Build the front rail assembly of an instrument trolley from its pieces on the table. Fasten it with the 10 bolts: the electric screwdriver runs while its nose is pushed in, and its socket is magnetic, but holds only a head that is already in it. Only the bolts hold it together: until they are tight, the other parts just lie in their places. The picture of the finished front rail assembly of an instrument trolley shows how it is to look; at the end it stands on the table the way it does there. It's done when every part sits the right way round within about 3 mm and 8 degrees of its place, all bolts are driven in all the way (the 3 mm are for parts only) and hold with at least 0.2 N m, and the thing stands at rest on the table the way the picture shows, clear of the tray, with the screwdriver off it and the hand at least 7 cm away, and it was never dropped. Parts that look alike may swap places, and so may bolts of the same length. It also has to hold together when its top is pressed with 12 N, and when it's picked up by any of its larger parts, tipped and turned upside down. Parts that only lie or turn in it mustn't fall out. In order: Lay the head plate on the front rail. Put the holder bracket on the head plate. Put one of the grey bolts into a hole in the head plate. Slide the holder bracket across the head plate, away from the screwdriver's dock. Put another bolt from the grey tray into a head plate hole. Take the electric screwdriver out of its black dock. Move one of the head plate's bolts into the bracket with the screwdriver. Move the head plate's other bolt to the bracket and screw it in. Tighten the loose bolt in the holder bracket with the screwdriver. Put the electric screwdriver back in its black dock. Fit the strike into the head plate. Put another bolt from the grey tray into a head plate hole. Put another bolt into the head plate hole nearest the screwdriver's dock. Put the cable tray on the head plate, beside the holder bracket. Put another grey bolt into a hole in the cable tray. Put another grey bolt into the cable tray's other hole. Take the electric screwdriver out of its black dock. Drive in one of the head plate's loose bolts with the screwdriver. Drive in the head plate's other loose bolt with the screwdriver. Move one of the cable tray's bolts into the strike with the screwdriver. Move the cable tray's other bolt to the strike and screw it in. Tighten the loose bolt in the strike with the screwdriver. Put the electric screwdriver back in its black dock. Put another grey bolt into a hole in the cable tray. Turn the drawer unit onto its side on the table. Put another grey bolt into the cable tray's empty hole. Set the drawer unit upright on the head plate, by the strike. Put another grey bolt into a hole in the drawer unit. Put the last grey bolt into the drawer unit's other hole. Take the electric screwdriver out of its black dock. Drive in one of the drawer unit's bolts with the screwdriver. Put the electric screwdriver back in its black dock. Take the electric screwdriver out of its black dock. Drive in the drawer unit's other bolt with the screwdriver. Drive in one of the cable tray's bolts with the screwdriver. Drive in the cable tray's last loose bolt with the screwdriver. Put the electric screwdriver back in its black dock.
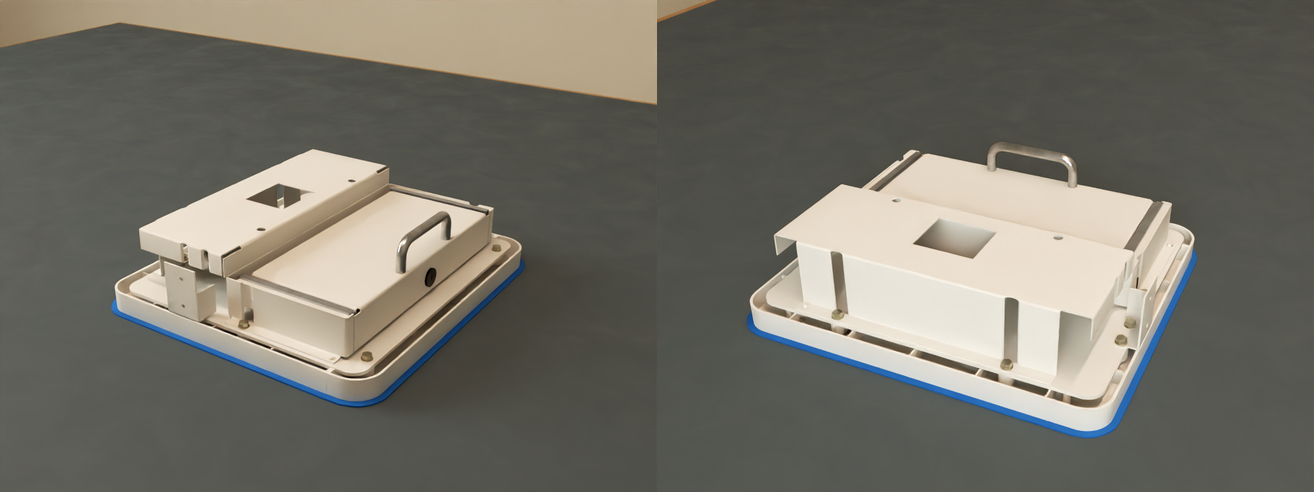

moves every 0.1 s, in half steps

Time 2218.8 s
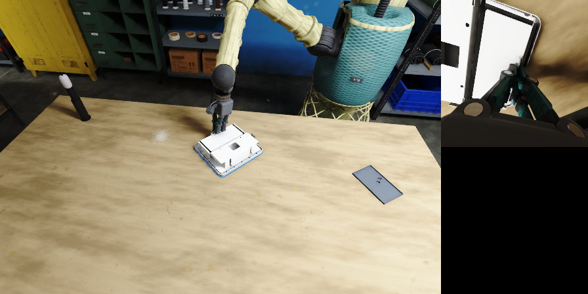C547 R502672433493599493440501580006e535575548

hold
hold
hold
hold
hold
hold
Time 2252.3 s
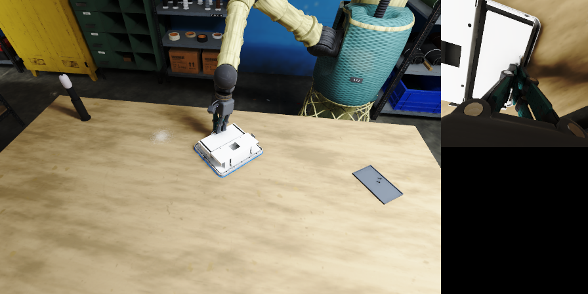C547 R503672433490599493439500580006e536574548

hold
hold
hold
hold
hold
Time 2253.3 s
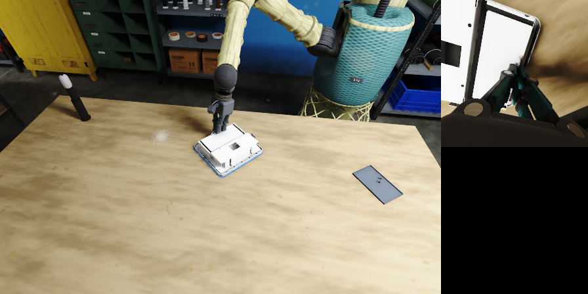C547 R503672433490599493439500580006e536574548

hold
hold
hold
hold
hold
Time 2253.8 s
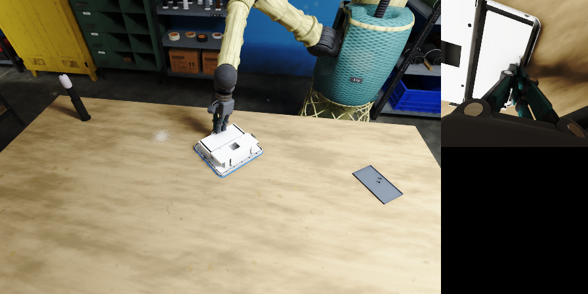C547 R503672433490599493439500580006e536574548

hold
hold
hold
hold
hold
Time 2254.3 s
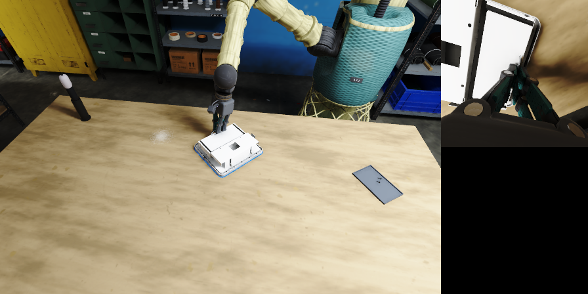C547 R503672433490599493439500580006e536574548

hold
hold
hold
hold
hold
hold
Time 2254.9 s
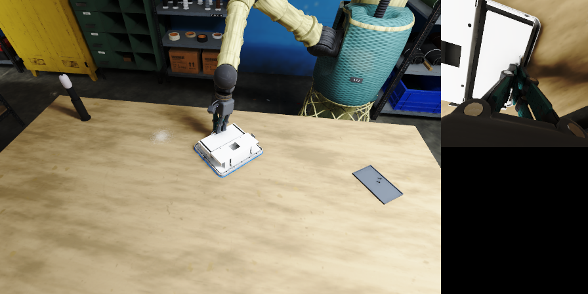C547 R503672433490599493439500580006e536574548

hold
hold
hold
hold
hold
hold
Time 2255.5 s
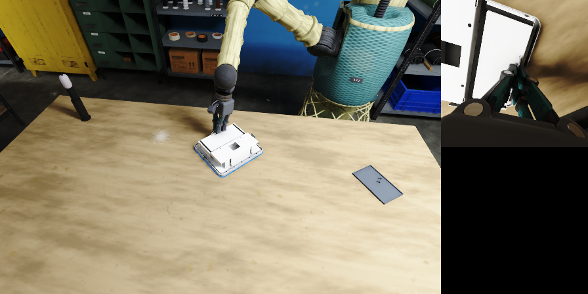C547 R503672433490599493439500580006e536574548

hold
hold
hold
hold
hold
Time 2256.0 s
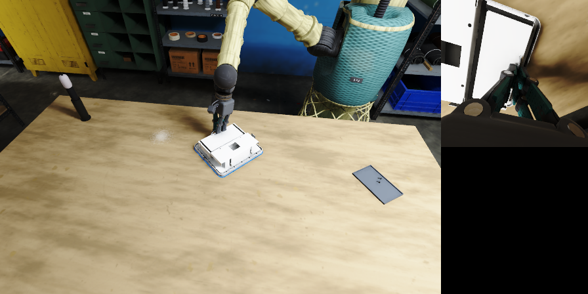C547 R503672433490599493439500580006e536574548

hold
hold
hold
hold
hold
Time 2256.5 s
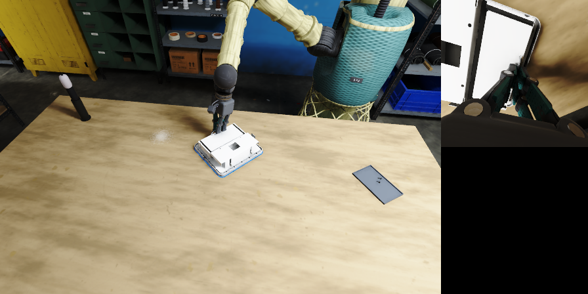C547 R503672433490599493439500580006e536574548

hold
hold
hold
hold
hold
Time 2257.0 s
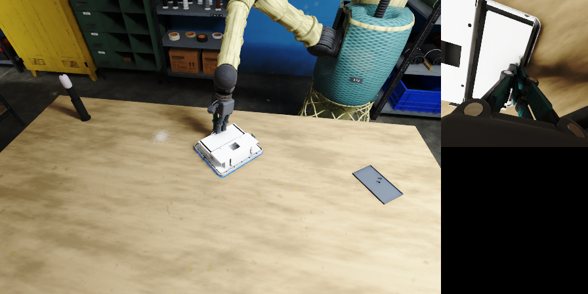C547 R503672433490599493439500580006e536574548

hold
hold
hold
hold
hold
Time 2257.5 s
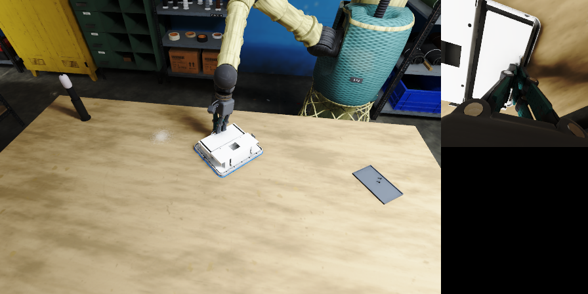C547 R503672433490599493439500580006e536574548

hold
hold
hold
hold
hold
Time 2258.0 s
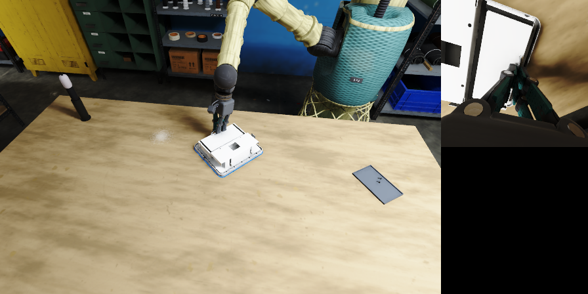C547 R503672433490599493439500580006e536574548

hold
hold
hold
hold
hold
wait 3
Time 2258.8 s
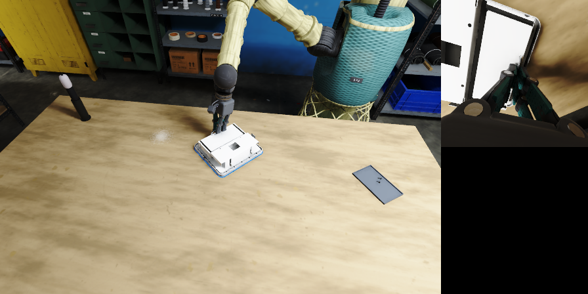C547 R503672433490599493439500580006e536574548

hold
hold
hold
hold
hold
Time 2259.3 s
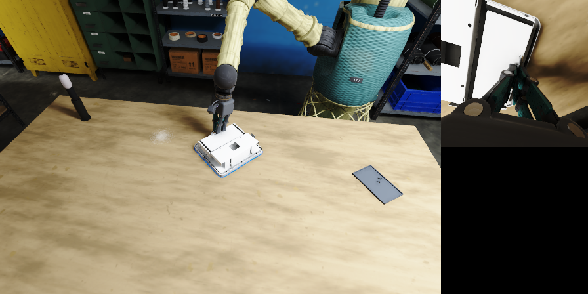C547 R503672433490599493439500580006e536574548

hold
hold
hold
hold
hold
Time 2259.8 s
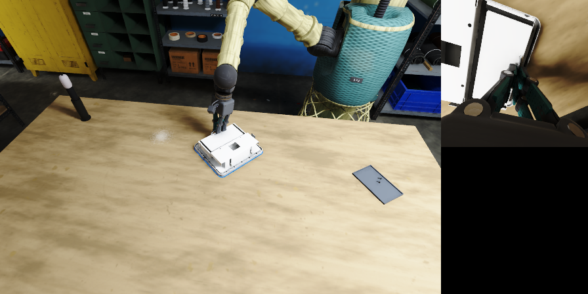C547 R503672433490599493439500580006e536574548

hold
hold
hold
hold
hold
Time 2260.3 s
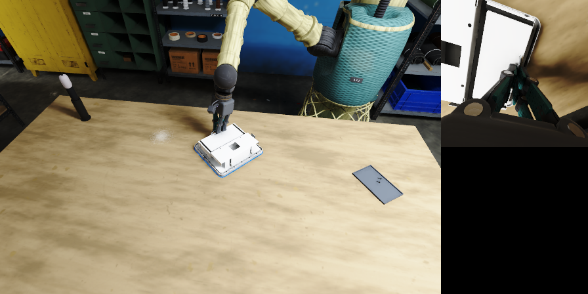C547 R503672433490599493439500580006e536574548

hold
hold
hold
hold
hold
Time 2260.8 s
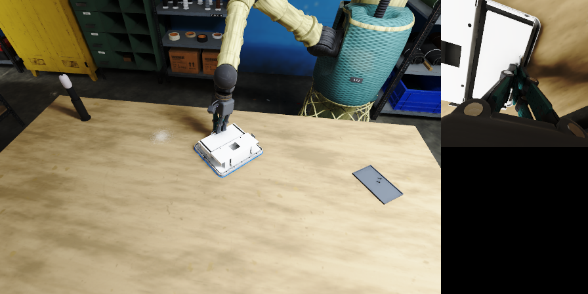C547 R503672433490599493439500580006e536574548

hold
hold
hold
hold
hold
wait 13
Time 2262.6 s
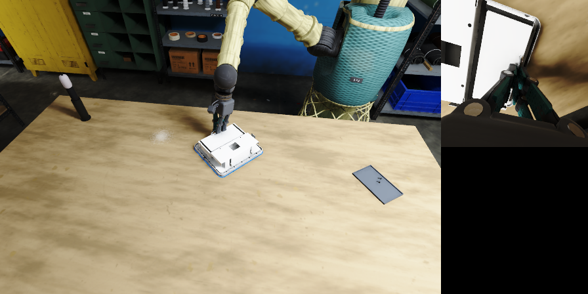C547 R503672433490599493439500580006e536574548

hold
hold
hold
hold
hold
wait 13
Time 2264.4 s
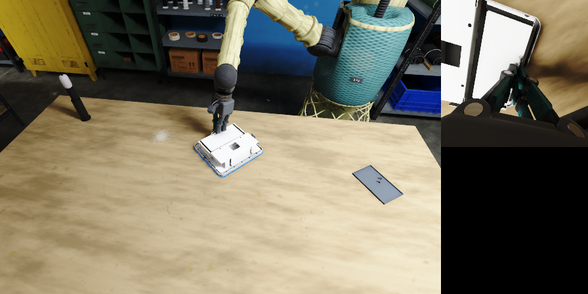C547 R503672433490599493439500580006e536574548

hold
hold
hold
R504496498
R504494498
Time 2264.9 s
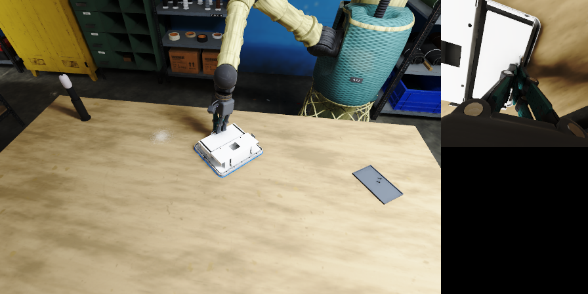C547 R503672433490599493439500579006e536574548

R504492498498498500500
R504492498
hold
hold
R502496500498500498500
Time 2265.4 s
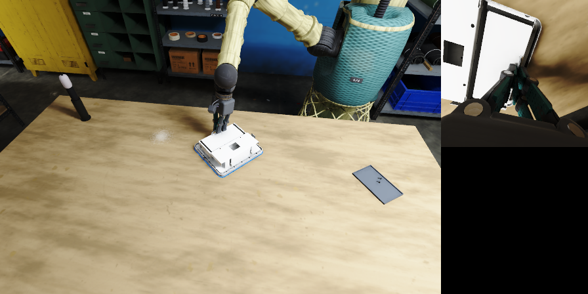C547 R503671433491599492439501579006e536574548

hold
hold
hold
hold
hold
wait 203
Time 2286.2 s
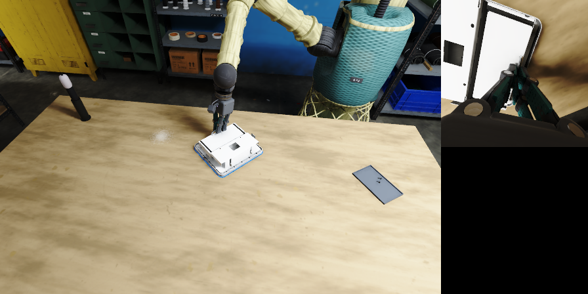C547 R503671433491599492439501579006e535574549

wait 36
R502498500498500500500
R502500498496500500500
R502502498
R502502500
hold
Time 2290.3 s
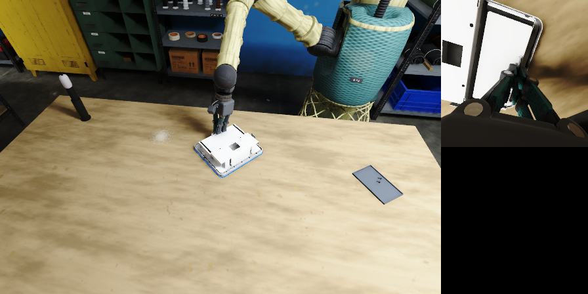C547 R503672433491599490439502579006e535575549

R502500500
R502502498
R502504498
R502506500
hold
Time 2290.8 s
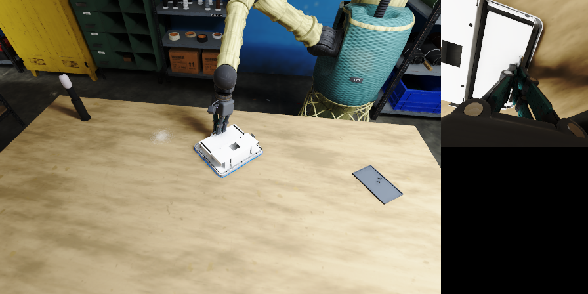C547 R503673433491599490439502579006e535575549

hold
hold
hold
hold
hold
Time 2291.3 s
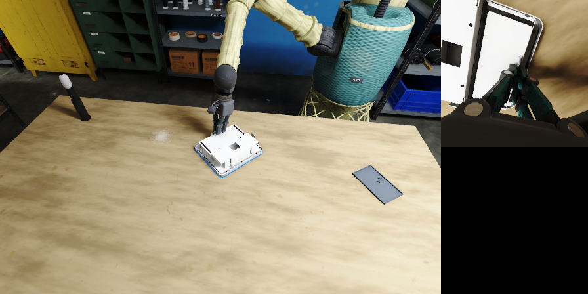C547 R503673433491599490439502579006e535575549

hold
hold
hold
hold
hold
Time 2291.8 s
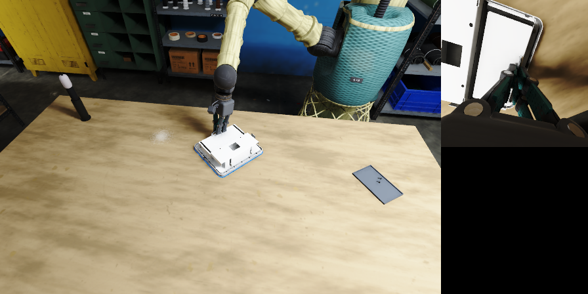C547 R503673433491599490439502579006e535575549

hold
hold
hold
hold
hold
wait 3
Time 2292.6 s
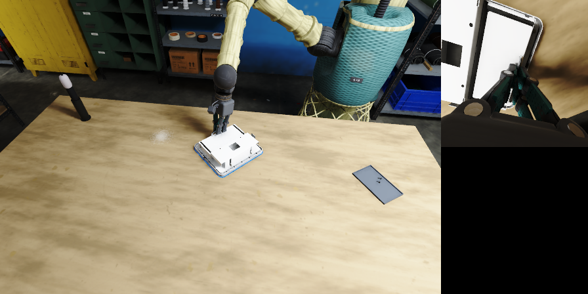C547 R503673433491599490439502579006e535575549

hold
hold
hold
hold
hold
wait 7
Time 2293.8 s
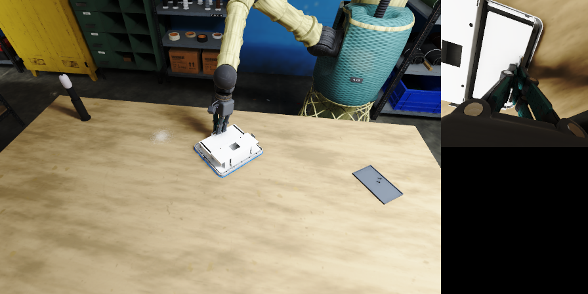C547 R503673433491599490439502579006e535575549

hold
hold
hold
hold
hold
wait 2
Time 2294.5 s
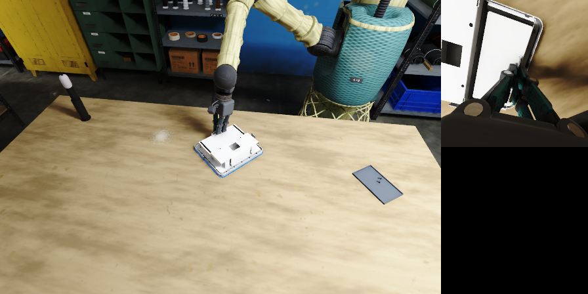C547 R503673433491599490439502579006e535575549

hold
hold
hold
hold
hold
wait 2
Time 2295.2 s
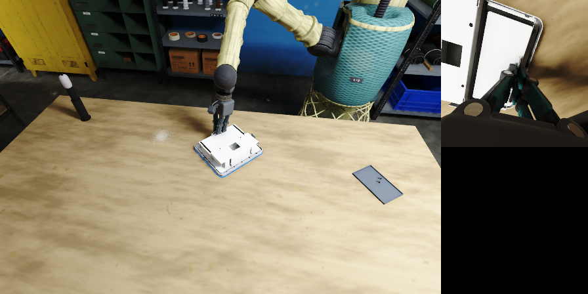C547 R503673433491599490439502579006e535575549

hold
hold
hold
hold
hold
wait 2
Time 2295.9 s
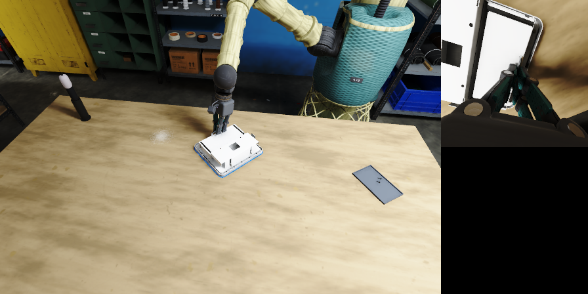C547 R503673433491599490439502579006e535575549

hold
hold
hold
hold
hold
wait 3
